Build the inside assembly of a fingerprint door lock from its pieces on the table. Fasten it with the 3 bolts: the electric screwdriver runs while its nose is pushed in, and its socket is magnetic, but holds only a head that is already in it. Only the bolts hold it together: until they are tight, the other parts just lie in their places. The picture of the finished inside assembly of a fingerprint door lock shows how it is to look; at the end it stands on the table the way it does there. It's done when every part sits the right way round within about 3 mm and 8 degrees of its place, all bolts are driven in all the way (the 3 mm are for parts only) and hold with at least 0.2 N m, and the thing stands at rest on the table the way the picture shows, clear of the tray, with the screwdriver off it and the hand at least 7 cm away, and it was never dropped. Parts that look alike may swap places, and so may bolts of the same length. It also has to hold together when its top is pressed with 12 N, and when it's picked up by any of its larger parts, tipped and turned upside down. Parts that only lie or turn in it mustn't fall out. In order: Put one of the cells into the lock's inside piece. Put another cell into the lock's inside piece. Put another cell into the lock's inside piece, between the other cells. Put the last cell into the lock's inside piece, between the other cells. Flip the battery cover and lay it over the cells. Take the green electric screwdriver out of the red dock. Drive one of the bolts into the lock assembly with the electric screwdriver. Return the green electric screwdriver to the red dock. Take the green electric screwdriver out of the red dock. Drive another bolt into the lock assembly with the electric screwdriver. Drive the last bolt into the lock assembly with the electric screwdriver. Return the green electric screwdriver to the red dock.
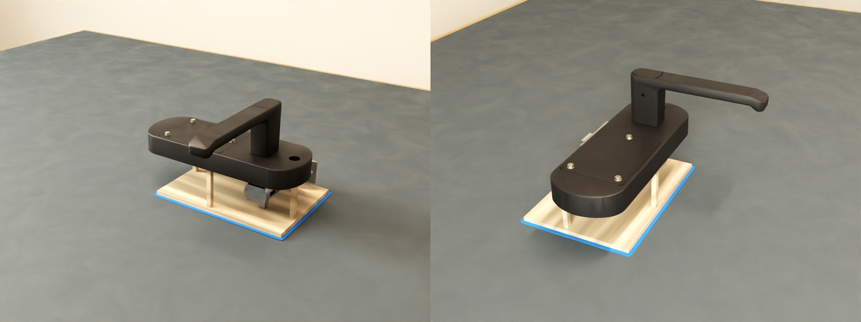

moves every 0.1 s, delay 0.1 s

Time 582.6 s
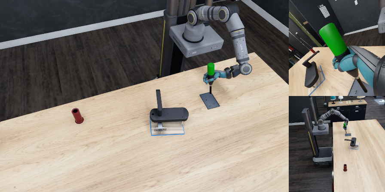C552 R587721449429529436439518577000t514542600i519549603m505534601e614657517

R493506505493520476500
R493508506493520476500
R493510506492520477500
R492513507492520477500
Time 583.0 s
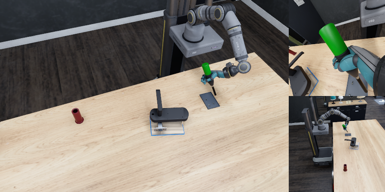C552 R585724451425545451467539586000t514542600i519549603m505534601e607655516

R491516508492520478500
R490520509494517480500
R491523508495514483500
R493522506497510488500
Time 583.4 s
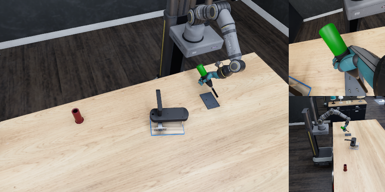C552 R582730454429559463499552585000t514542600i519549603m505535601e600652515

R495520504498506492500
R497515502
R499510501500501498500
hold
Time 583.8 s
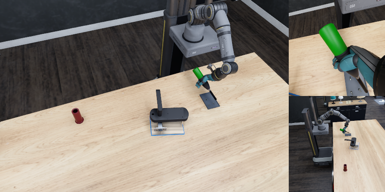C552 R580737455432566467513554583000t514542600i519549603m505535601e597653514

R500501500500500499500
hold
hold
hold
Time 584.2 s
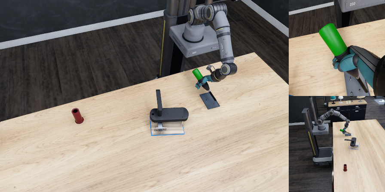C552 R580739455433566467513555583000t514542600i519549603m505535601e597653514

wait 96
R498499500
R494500498500499499500
R490502497499498499500
R486504495499497499500
R487505496500497499500
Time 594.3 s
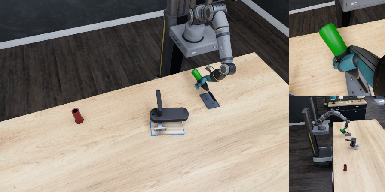C552 R579739455433566466513555583000t514542600i519549603m505534601e596653514

R490506498500498499500
R495506500
R497506501
R498504501
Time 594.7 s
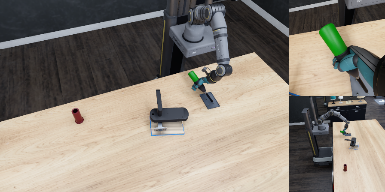C552 R575742453435567464511555583000t514542600i519549603m505534601e594654513

R499503501
R499501501
R500500501
hold
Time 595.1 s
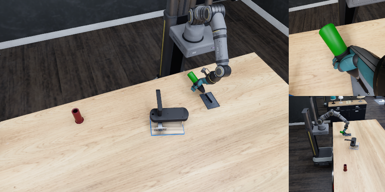C552 R575743454435567464511555583000t514542600i519549603m505534601e594654512

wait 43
R501498500
R501497499
R503496498
R503496497
R504497497
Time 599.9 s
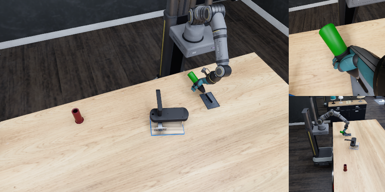C552 R575743453435567464511555583000t514542600i519549603m505534601e594654512

R503498497501500500500
R503500497
hold
R501501498
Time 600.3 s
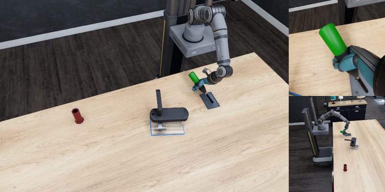C552 R576742452435567464511555583000t514542600i519549603m505534601e595655512

R501501499
R503501499
R506500499500501499500
R508499498500502499500
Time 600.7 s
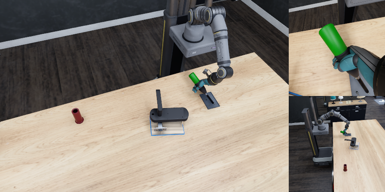C552 R577743452435567464511555583000t514542600i519549603m505534601e595656511

R509499498500503500500
R509499498500503500500
R509499499500503500500
R508499499
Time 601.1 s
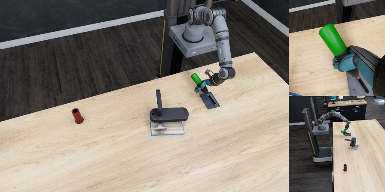C552 R580743451434567466513555582000t514542600i519549603m505534601e596658510

R506499499501502500500
R504499500
hold
hold
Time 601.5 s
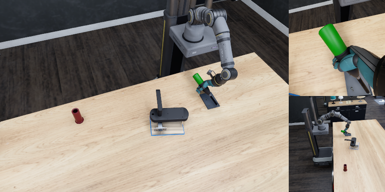C552 R582744451433567468515555582000t514542600i519549603m505534601e597659510

hold
hold
hold
hold
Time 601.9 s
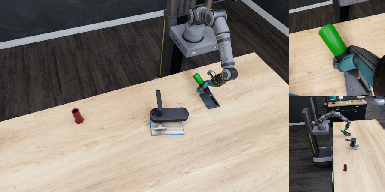C552 R582744451433567468515555582000t514542600i519549603m505534601e597659510

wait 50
R500498499
R500498498500499499500
R499498496500496499500
R497499493500492500500
R496499490500489500500
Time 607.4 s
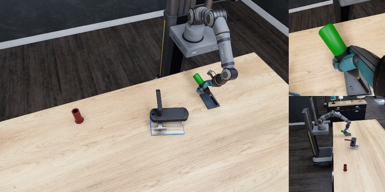C552 R582743450433567467514555582000t514542600i519549603m505534601e597659510

R495499488500488500500
R495499489500489500500
R497499491500491500500
R498499494500493500500
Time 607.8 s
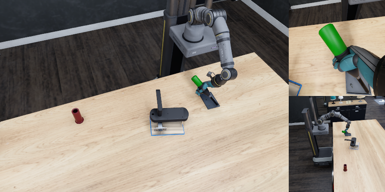C552 R581743446438567458503555583000t514542600i519549603m505535601e597659510

hold
hold
hold
hold
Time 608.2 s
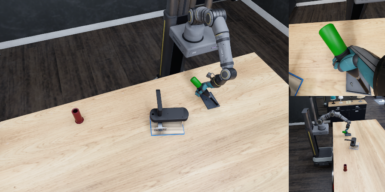C552 R580743444441567455498555583000t514542600i519549603m505534601e597659510

hold
hold
hold
hold
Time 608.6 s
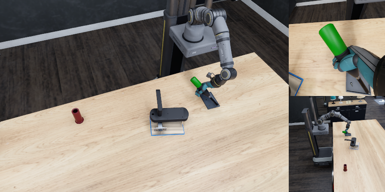C552 R580743444441566454498555583000t514542600i519549603m505535601e597659510

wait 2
R500499498500499500500
R499499496500496500500
R499499493501494500500
R499499493501493500500
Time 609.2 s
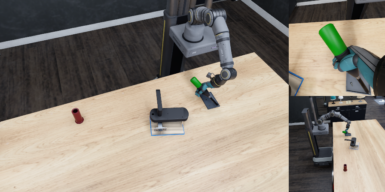C552 R580743444441566453497555583000t514542600i519549603m505535601e597659510

R500499494
R501499497500497500500
hold
hold
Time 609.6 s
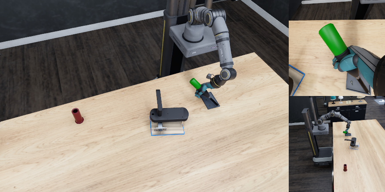C552 R580743442445567450491555583000t514542600i519549603m505535601e596659510

hold
hold
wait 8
R502500499500500499500
R501502500499500498500
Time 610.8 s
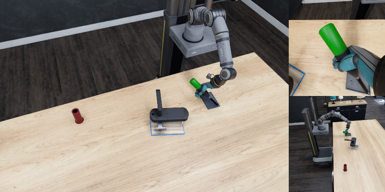C552 R580743442445567450491555583000t514542600i519549603m505535601e596659510

R500505501498500495500
R498509502496500492500
R497512502495501490500
R498513502494501489500
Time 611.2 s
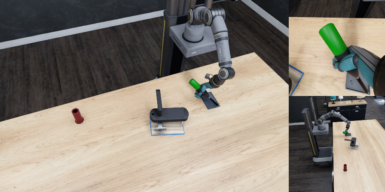C552 R579745442449568448493558582000t514542600i519549603m505535601e595658510

R498512502495501489500
R500508501497500492500
R501504500498500495500
hold
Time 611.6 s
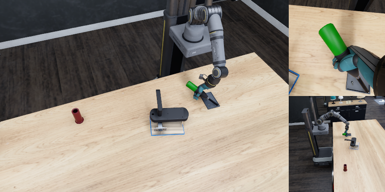C552 R578749442457570444501563578000t514542600i519549603m505535601e590655511

R502499500500500501500
R502494500502500504500
R502490500504500506500
R502487501505501508500
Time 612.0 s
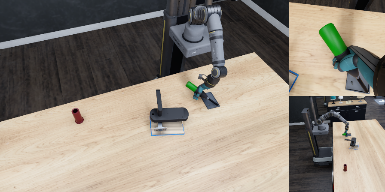C552 R578749442457570443501563577000t514542600i519549603m505535601e590655512

R501485501505501509500
R501481501505501509500
R501479501505500509500
R502477503504500507500
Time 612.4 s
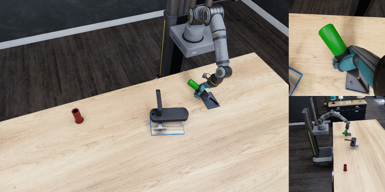C552 R579744443450569447495559581000t514542600i519549603m505535601e593656511

R502478505503500505500
R501481507
R500486508
hold
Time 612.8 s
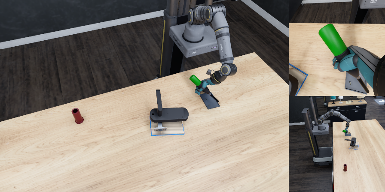C552 R579737444445567449491555583000t514542600i519549603m505535601e595654513

R500496503
hold
hold
hold
hold
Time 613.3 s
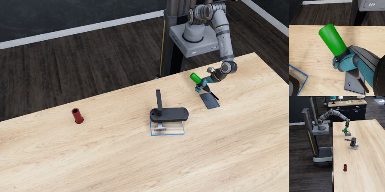C552 R579735445445567450491555583000t514542600i519549603m505535601e595652514

hold
hold
hold
hold
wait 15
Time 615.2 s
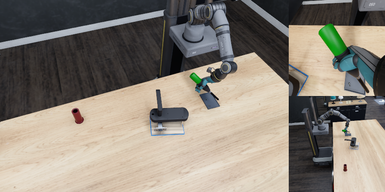C552 R579735445445567450491555583000t514542600i519549603m505535601e595652514

hold
hold
hold
hold
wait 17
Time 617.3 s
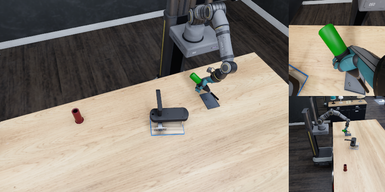C552 R579735445445567450491555583000t514542600i519549603m505535601e595652514

hold
hold
hold
hold
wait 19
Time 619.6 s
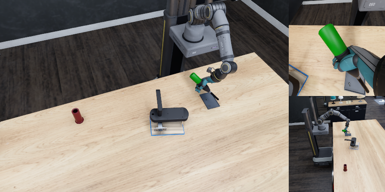C552 R579735445445567450491555583000t514542600i519549603m505535601e595652514

hold
hold
hold
hold
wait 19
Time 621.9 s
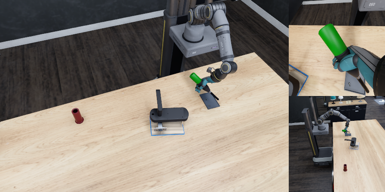C552 R579735445445567450491555583000t514542600i519549603m505535601e595652514

hold
hold
hold
hold
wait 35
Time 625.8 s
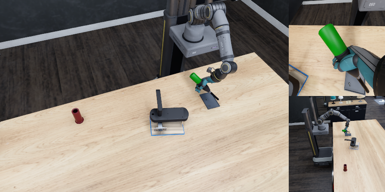C552 R579735445445567450491555583000t514542600i519549603m505535601e595652514

hold
hold
hold
hold
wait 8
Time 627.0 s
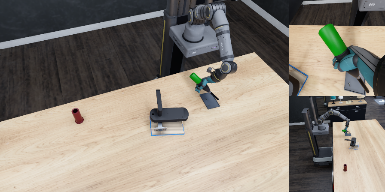C552 R579735445445567450491555583000t514542600i519549603m505535601e595652514

hold
hold
hold
hold
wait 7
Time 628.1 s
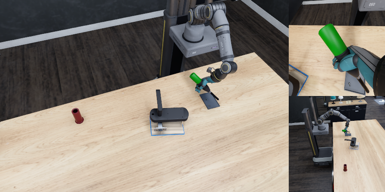C552 R579735445445567450491555583000t514542600i519549603m505535601e595652514

hold
hold
hold
hold
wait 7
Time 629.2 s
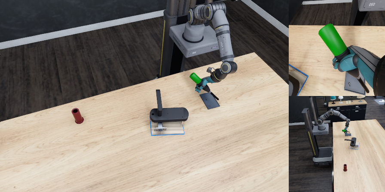C552 R579735445445567450491555583000t514542600i519549603m505535601e595652514

hold
hold
hold
hold
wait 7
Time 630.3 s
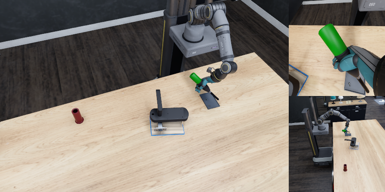C552 R579735445445567450491555583000t514542600i519549603m505535601e595652514

hold
hold
hold
hold
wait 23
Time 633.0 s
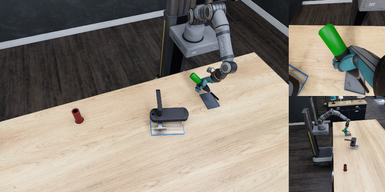C552 R579735445445567450491555583000t514542600i519549603m505535601e595652514

hold
hold
hold
hold
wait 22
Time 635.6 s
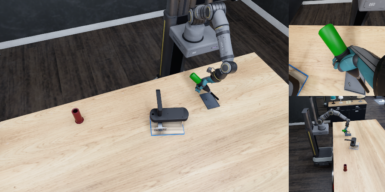C552 R579735445445567450491555583000t514542600i519549603m505535601e595652514

hold
hold
hold
hold
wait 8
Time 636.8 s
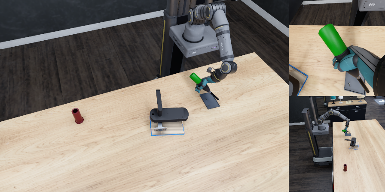C552 R579735445445567450491555583000t514542600i519549603m505535601e595652514

hold
hold
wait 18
R499497500500501499500
R499495500498504498500
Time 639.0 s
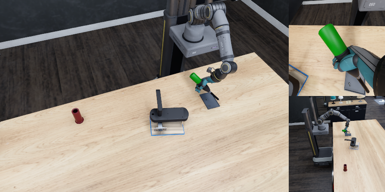C552 R579735445445567450491555583000t514542600i519549603m505535601e595652514

R499492501496509496500
R499490502493514493500
R499489503491519490500
R499489504490523488500
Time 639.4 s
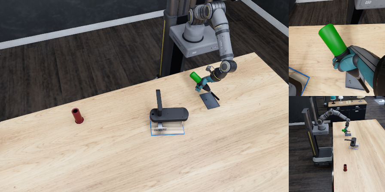C552 R579734446443567452500559581000t514542600i519549603m505535601e594651515

R499491505490526487500
R500493505491527486500
R501495503491528486500
R503495502492528486500
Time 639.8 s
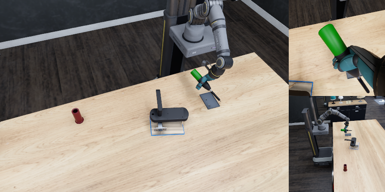C552 R578731447440570460532566568000t514542600i519549603m505535601e591648517

R503496501493528486500
R504497501494528486500
R504497500494528486500
R504497498494529486500
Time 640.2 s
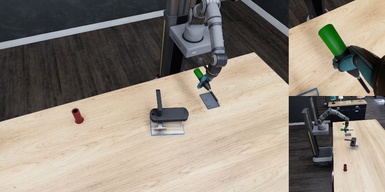C552 R579730448441576474562564546000t514542600i519549603m505535601e587646518

R504496496494529486500
R504496495495529486500
R505495494496528486500
R504495492496528485500
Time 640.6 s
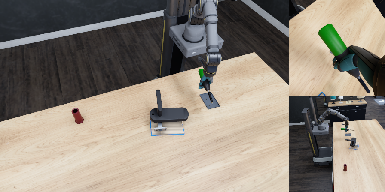C552 R580729447447584488583554515000t514542600i519549603m505535601e584645519

R504494490496528485500
R503494489496529485500
R503493488497529485500
R501492487497528485500
